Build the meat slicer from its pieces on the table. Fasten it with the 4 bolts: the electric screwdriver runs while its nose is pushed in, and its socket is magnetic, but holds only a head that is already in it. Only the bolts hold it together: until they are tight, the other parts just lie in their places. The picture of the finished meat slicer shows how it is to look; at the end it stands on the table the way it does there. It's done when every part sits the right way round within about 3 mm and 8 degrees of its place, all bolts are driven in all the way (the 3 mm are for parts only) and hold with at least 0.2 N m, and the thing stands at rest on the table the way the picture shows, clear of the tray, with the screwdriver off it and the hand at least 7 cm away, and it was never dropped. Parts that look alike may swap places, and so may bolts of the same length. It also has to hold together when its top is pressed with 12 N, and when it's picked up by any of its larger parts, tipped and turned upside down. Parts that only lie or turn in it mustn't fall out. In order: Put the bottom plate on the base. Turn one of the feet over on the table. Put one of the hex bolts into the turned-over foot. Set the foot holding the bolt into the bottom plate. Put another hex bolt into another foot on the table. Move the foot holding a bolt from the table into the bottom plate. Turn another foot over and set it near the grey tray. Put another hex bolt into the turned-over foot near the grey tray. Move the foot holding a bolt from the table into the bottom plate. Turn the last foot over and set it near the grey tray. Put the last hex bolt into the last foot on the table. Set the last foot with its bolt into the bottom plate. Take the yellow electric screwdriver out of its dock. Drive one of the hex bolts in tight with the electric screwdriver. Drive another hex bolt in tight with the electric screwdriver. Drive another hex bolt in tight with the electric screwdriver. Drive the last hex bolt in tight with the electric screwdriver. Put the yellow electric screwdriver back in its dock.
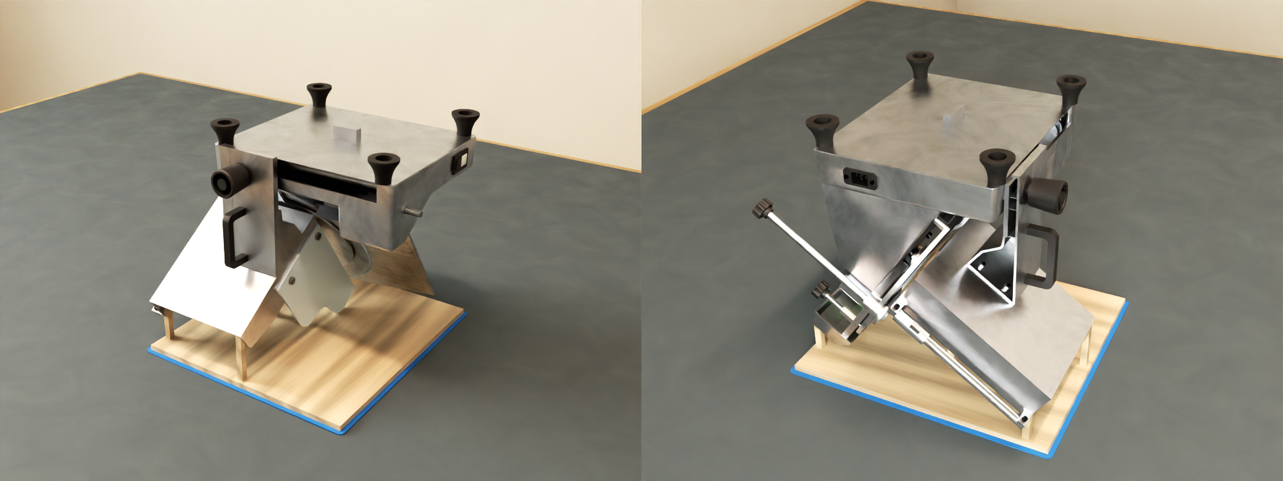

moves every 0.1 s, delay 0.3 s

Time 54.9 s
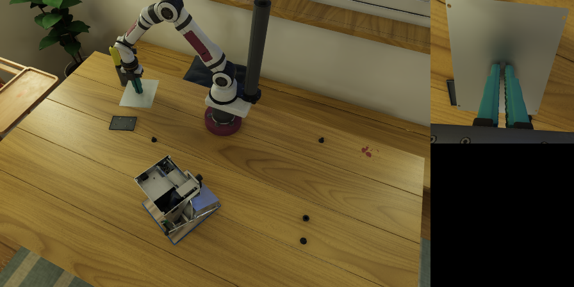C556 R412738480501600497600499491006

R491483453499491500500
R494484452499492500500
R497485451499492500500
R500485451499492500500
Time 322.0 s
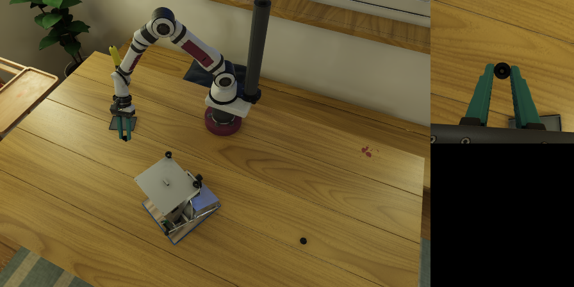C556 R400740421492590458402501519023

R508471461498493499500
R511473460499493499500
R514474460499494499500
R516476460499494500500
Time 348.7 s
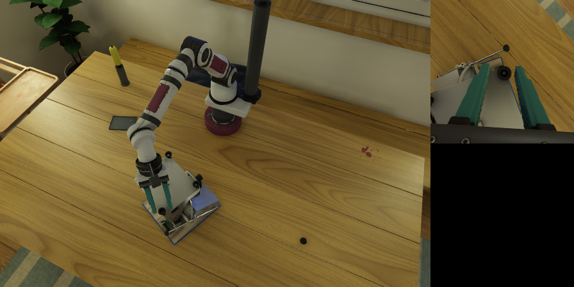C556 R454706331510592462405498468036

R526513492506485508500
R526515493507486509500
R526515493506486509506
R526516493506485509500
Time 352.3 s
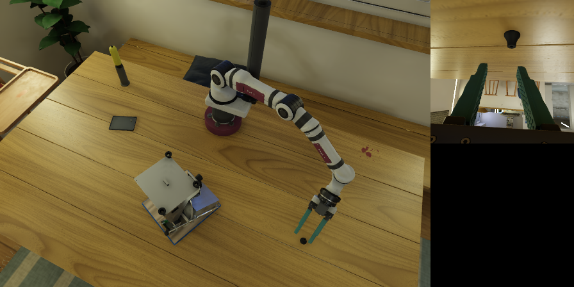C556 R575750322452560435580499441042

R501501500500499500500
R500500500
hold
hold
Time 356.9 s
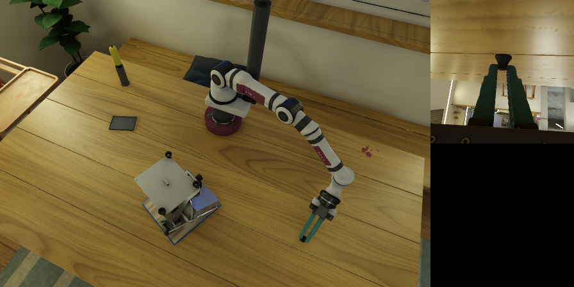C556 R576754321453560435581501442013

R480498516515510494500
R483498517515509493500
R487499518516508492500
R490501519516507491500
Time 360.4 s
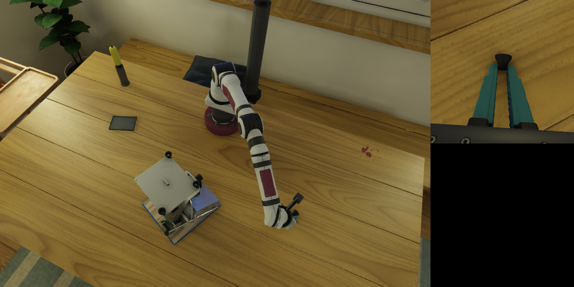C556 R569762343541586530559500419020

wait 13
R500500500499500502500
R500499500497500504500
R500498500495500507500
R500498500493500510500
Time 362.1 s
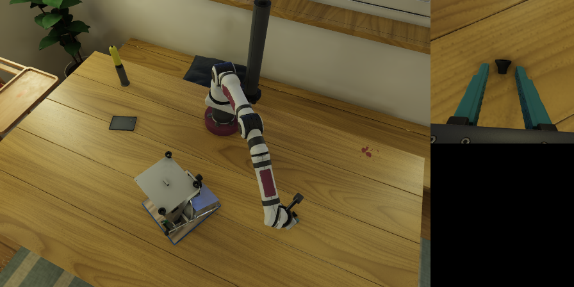C556 R569762343540587529559500419038

R500499500491499513500
R501498501489499515500
R502498501489500516500
R501498501489500516500
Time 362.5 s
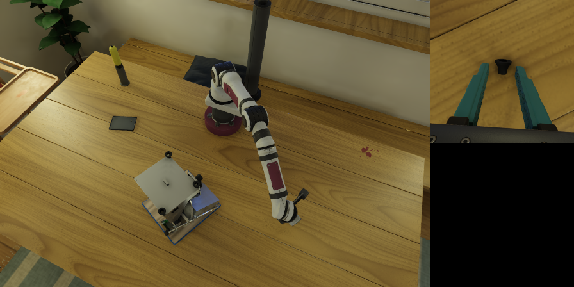C556 R569761343529593521559500419038

R501498500489500515500
R501498500489500515500
R501499500489500516500
R501500500489500516500
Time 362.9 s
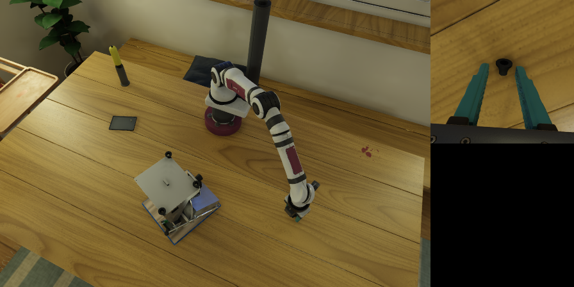C556 R570760344506600505559500419038

R501500500489500516500
R501501501489500516500
R501501501489499515500
R501501501489499515500
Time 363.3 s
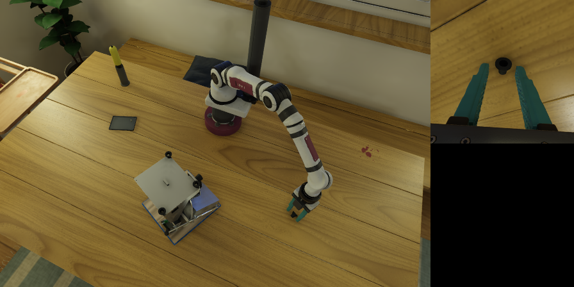C556 R570760344482598488559501419038

R501502501489500516500
R501502501488500516500
R501501500489500514500
R500501500491500512500
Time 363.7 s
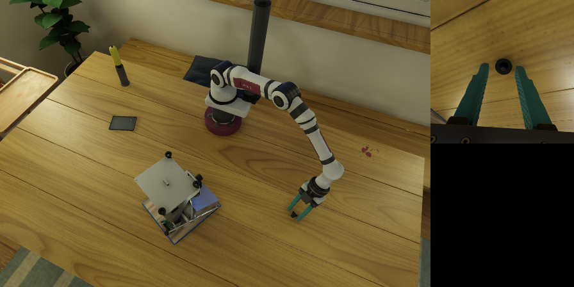C556 R571760344461588472559501420038

R500502501493500509500
R501501501495499507500
hold
R500500500499500501500
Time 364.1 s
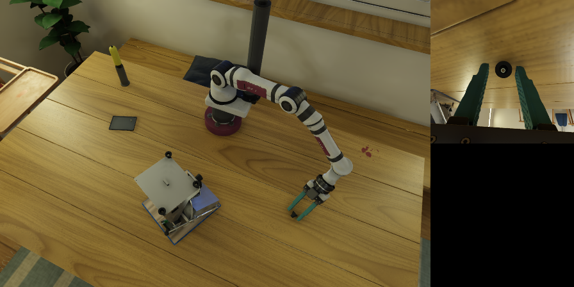C556 R571760345444573460559501419038

hold
hold
hold
hold
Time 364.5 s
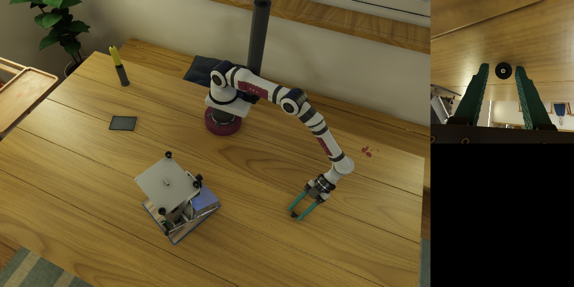C556 R571761345441569457559500420038

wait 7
R500500500500500500462
hold
hold
hold
hold
hold
hold
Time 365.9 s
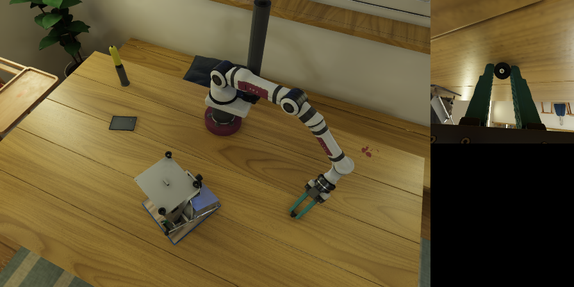C556 R571761345441569457559500420023

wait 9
R500498500
R500493500
R499486499
R499478498500501501500
R496470496
R491463494501503501500
R484460492502505501500
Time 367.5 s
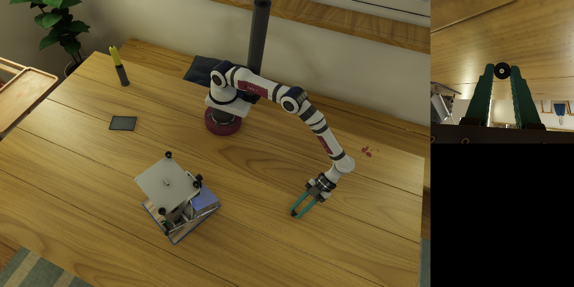C556 R571757345442569457559500420023

R476460491503506502500
R469462491504507502500
R464465492504509501500
R461468493505510501500
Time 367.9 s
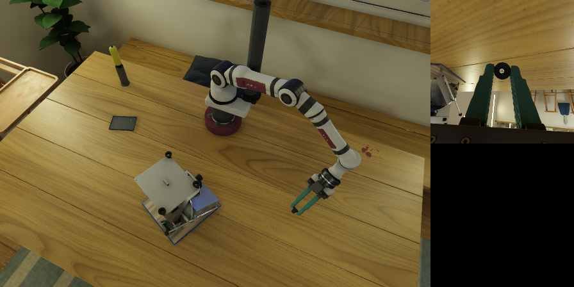C556 R567742342440569461556502417023

R458471494506511501500
R456474495506511500500
R455476496506511499500
R453477498506511498500
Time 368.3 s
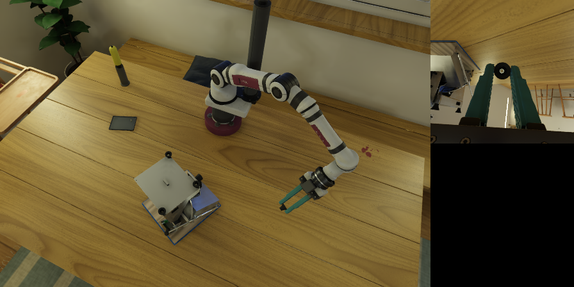C556 R552727338435571473546508412023

R453479501507511497500
R453481503507512497500
R452482505507512496500
R452483507506512495500
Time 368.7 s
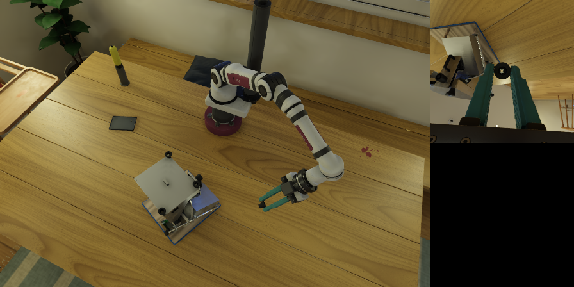C556 R532716336435575490532515406023

R453483508506512495500
R454485509506512494500
R454487511506511493500
R455489513505511492500
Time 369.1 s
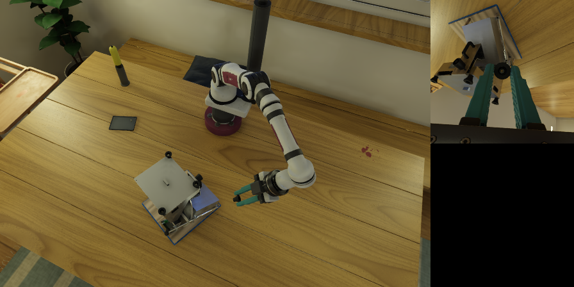C556 R514709337440579507519522404023

R455490515504511491500
R455491518503511490500
R456492520503510490500
R456494522502510490500
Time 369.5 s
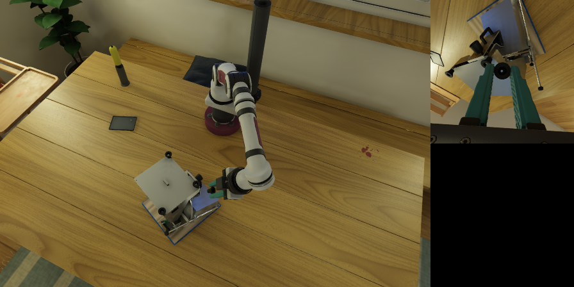C556 R491703342453585524503529404023

R456496522501510490500
R458498523500509490500
R459500525500509490500
R460502527499509490500
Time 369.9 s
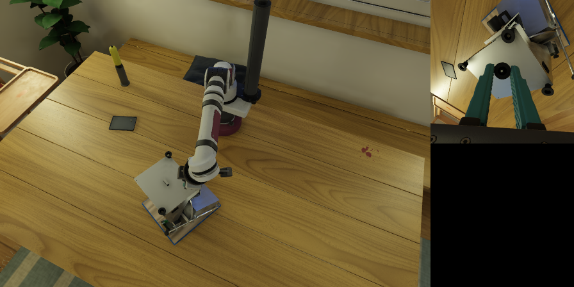C556 R471699350473590533493533406023

R461503528498509490500
R463505529497508490500
R465508531496509491500
R466511532495510491500
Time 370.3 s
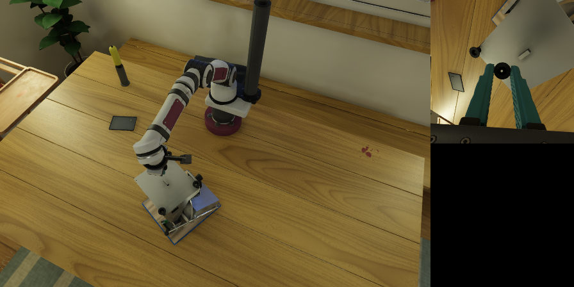C556 R454699359491593535487534407023

R468513532494510492500
R470515533494510493500
R471517533493511493500
R472519534492512494500
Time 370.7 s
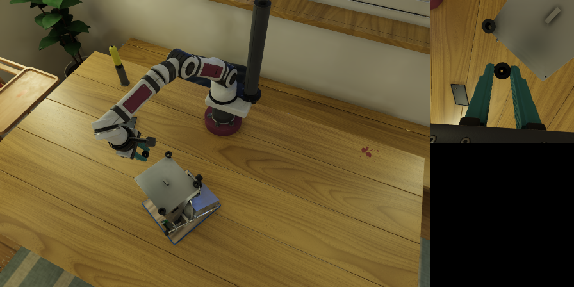C556 R435703374513595528477530407023

R474521534491513495500
R476522534491514496500
R478523533491514497500
R480525532491515498500
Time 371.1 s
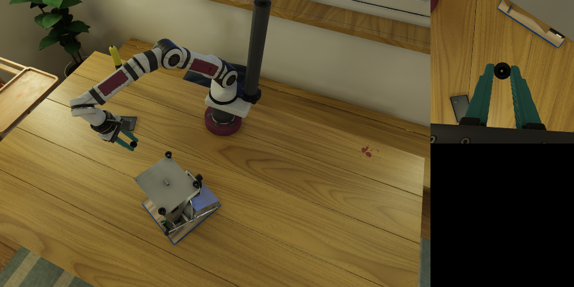C556 R422710389527595514465523409023

R481526531491516499500
R482529531492515500500
R483533530492515501500
R485538528493515501500
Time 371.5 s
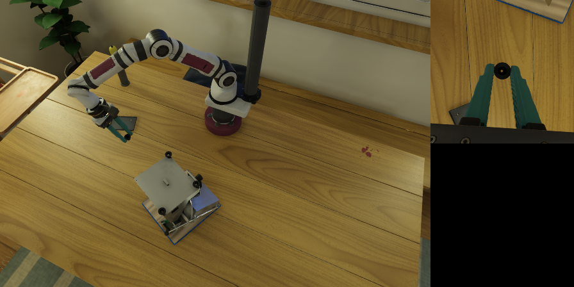C556 R411720404534594493446513417023

R488542524495513501500
R492542520497511502500
R496540514498508502500
R499535509500505501500
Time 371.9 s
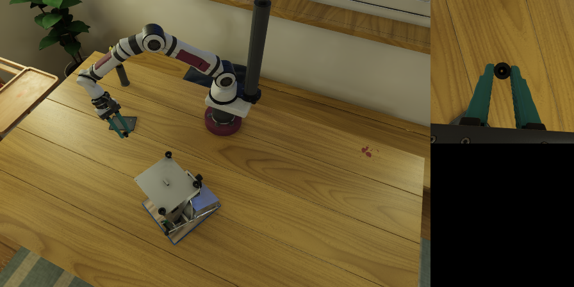C556 R403735418531591473428504431023

R501529505
R501522501500501501500
R501514500
R500508500
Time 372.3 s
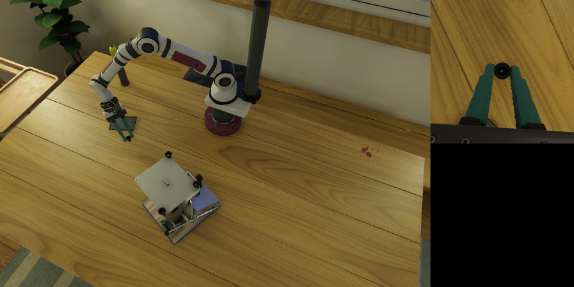C556 R401751425526590465420500440023

R500505500
R500502500
R500501500
hold
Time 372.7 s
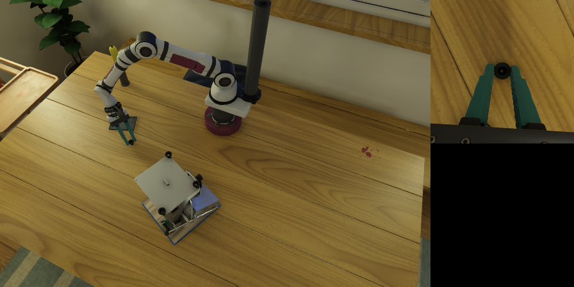C556 R401759426525590465419500441023

hold
hold
hold
hold
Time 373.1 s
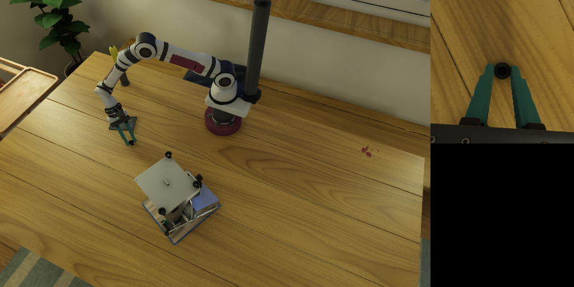C556 R401760426525590465419500441023

R500500500500500500515
R500500500500500500513
hold
hold
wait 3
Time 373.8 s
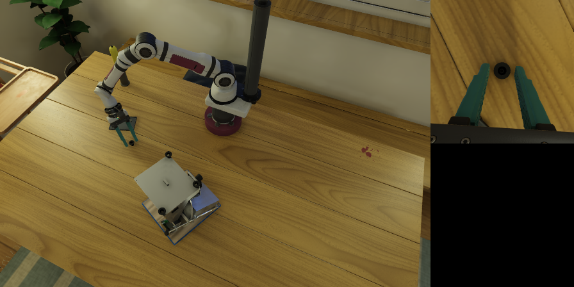C556 R401760426525590465419500441036

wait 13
R500498500
R500495500
R500491500
R500488500
R500486502
R498485505501499500500
R496486513502498501482
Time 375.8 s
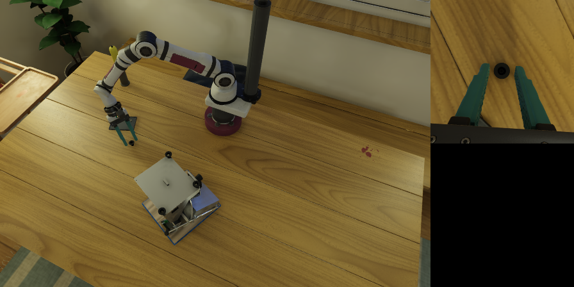C556 R401758426525590465419500441036

R494490524502497502500
R493496532503497503500
R493501536504496503500
R493504537504496503500
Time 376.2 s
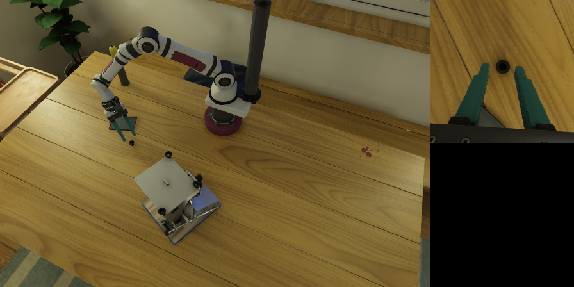C556 R400752428525591467420500441036

R494507534504496502500
R496510528504497502500
R498513521503498501500
R499513513502498501500
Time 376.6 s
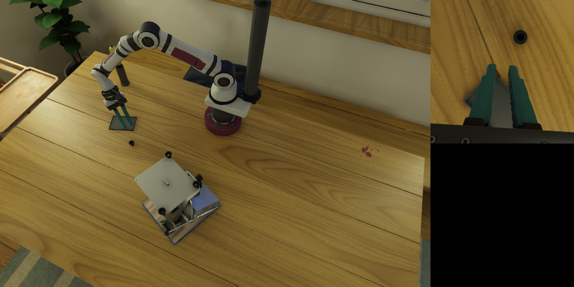C556 R397751444522593472423499436018

R499511507
R499507503
hold
R500501500
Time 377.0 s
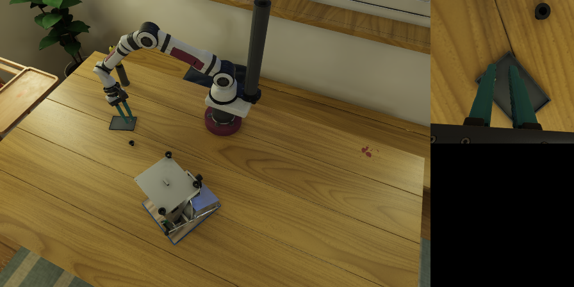C556 R396756453521595476426500433018

hold
hold
hold
hold
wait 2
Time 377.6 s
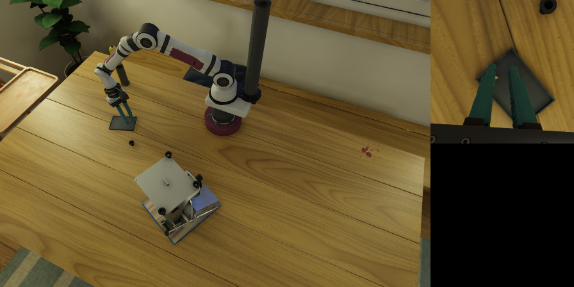C556 R395758453521595477426500433018

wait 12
R500500500500500500482
R501501500
R501503500
R501504500
R500505500
R500504500
R500504500
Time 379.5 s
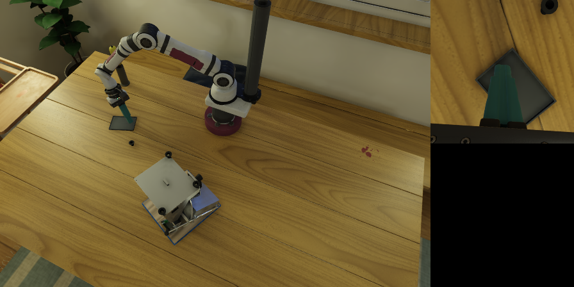C556 R396759453521595477426500433000

R500504500
R500504500
R500504500
R500504500
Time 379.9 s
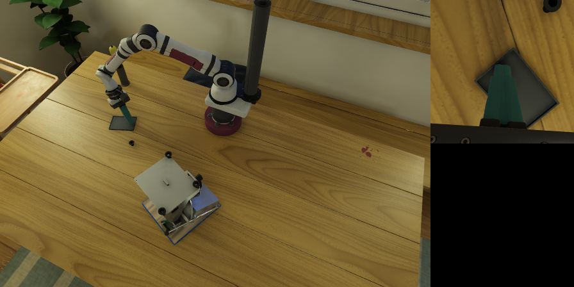C556 R396761454521595477426500433000

R500503500
R500500500
hold
hold
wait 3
